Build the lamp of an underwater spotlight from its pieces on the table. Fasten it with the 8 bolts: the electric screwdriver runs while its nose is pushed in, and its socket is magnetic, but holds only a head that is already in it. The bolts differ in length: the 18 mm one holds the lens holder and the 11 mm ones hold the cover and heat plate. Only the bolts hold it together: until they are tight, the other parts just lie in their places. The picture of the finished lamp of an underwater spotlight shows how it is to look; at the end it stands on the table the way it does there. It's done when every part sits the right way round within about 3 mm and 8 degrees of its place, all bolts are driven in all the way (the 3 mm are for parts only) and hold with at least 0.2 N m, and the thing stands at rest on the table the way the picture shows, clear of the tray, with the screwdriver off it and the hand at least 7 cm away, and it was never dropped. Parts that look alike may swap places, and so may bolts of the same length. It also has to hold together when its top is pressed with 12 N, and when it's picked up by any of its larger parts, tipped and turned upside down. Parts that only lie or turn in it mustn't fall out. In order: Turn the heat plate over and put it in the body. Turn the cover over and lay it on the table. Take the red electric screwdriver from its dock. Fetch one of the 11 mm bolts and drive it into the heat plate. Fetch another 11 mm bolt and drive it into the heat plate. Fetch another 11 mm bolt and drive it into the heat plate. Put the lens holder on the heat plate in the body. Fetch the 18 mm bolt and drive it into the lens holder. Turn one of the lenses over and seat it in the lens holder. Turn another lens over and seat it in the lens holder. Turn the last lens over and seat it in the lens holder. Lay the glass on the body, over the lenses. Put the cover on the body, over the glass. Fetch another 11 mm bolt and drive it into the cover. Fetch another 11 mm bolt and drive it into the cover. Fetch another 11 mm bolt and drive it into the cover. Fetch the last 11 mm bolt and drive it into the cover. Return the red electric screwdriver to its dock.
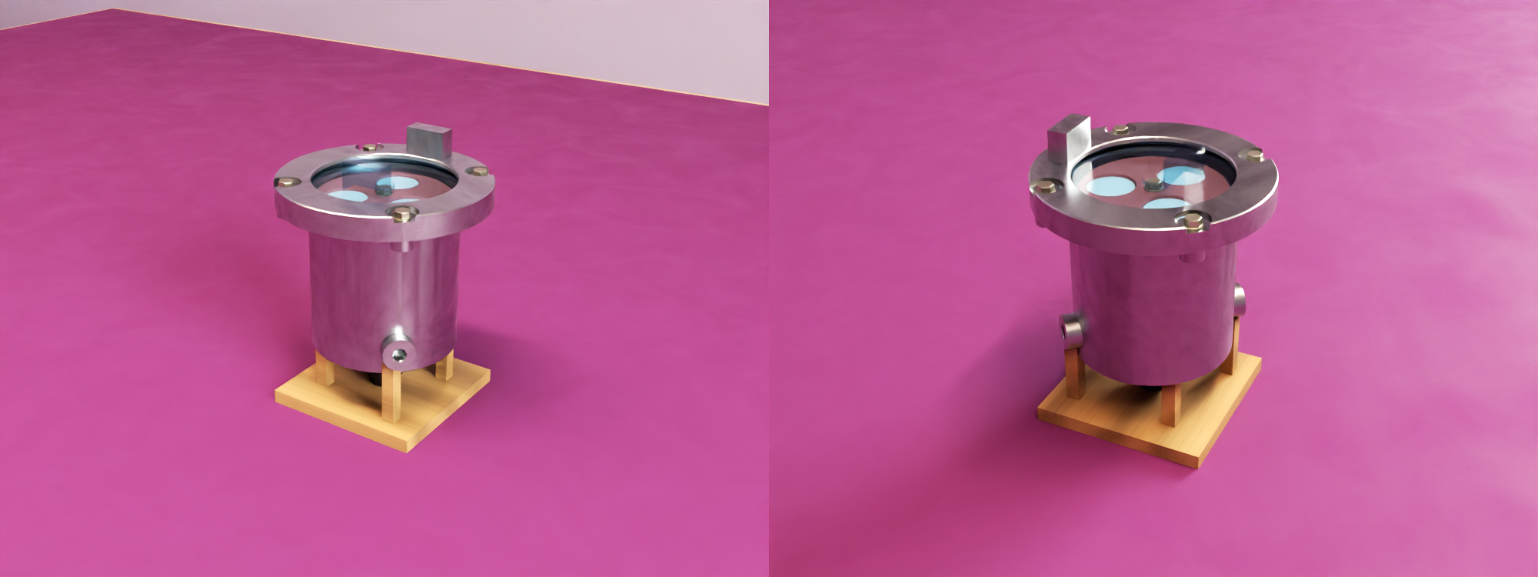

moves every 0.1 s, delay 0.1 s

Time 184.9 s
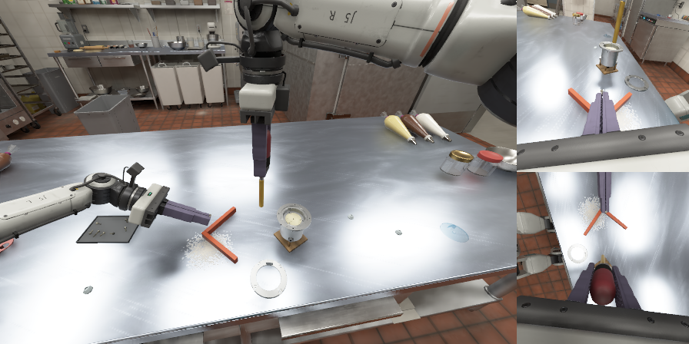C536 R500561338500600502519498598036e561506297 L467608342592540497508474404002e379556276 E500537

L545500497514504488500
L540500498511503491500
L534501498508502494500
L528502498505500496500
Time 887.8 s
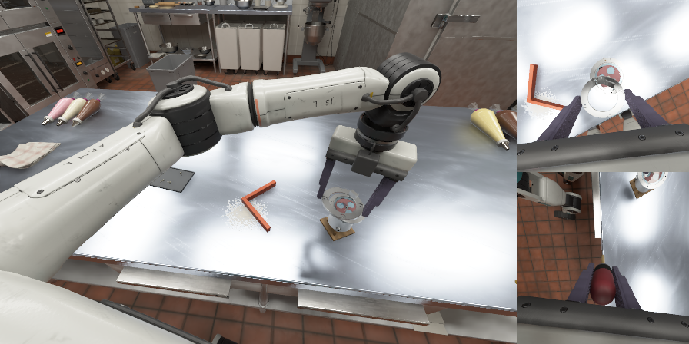C544 R610563278499600502531498595036e629523212 L547593323502600498585498447090e474536317 E518545

L512516508
L503511502501502499500
L500508500
L500505500
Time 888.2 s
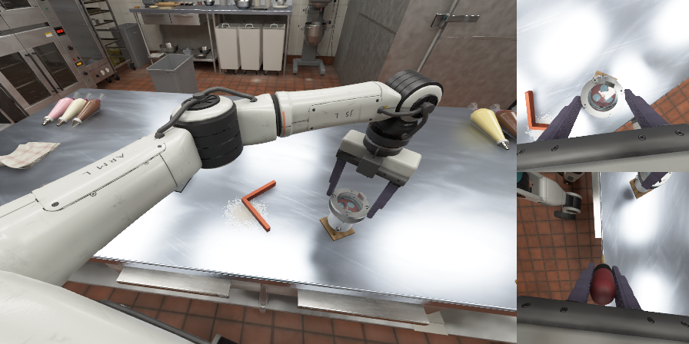C544 R610563278499600502531498595036e629523212 L553600327502600499576497435090e480538313 E518545

hold
hold
L499500500
hold
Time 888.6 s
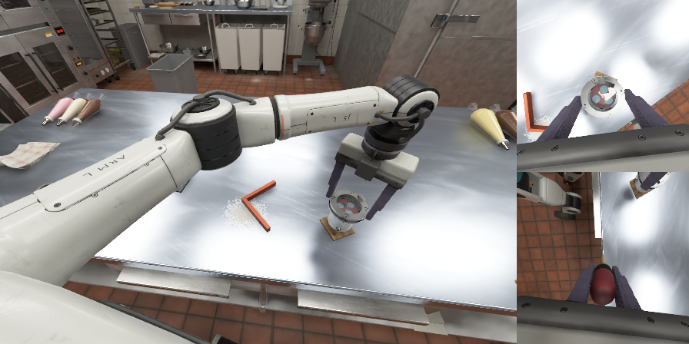C544 R610563278499600502531498595036e629523212 L553601327502600499576497435090e480539313 E518545

hold
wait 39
L500501499
L500503499501500500500
L500503500
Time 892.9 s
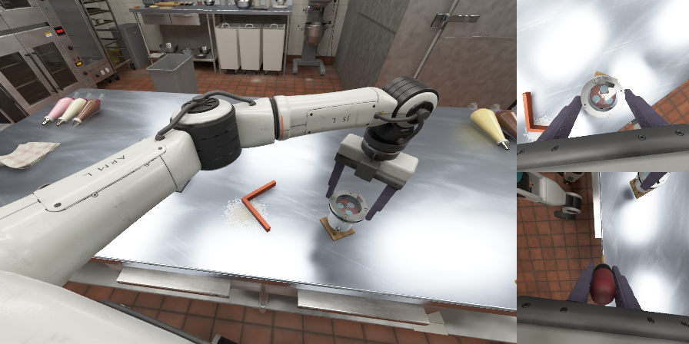C544 R610563278499600502531498595036e629523212 L553602327502600499576498435090e480539314 E518545

L500502500
L500502499
hold
L499501500
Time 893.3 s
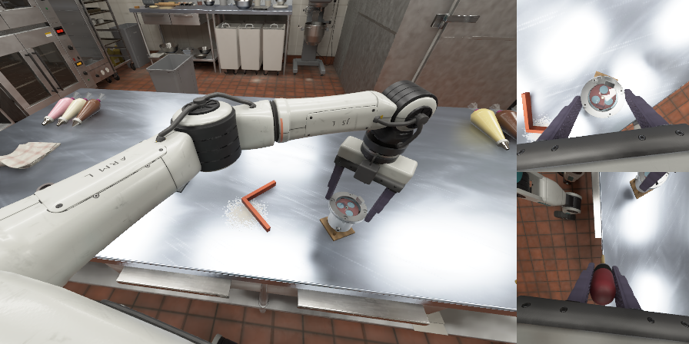C544 R610563278499600502531498595036e629523212 L553603326502600500576498435090e480540314 E518545

hold
hold
L500500500
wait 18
L500500500500500500514
L500500500500500500505
hold
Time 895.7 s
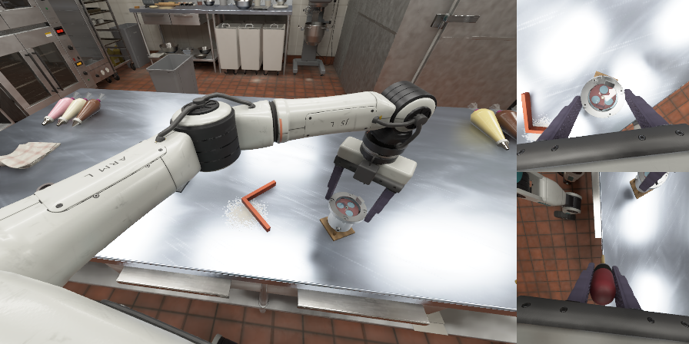C544 R610563278499600502531498595036e629523212 L553603326503600500576498435090e480540314 E518545

hold
L500500500500500500497
hold
hold
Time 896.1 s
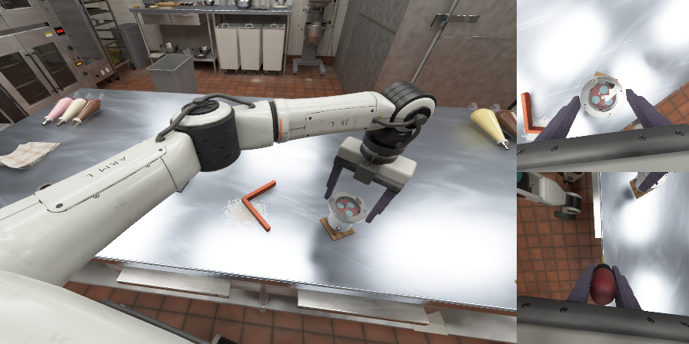C544 R610563278499600502531498595036e629523212 L553603326503600499576498435095e480540314 E518545

L499500500500500500497
hold
L500500500
L500500500500500500497
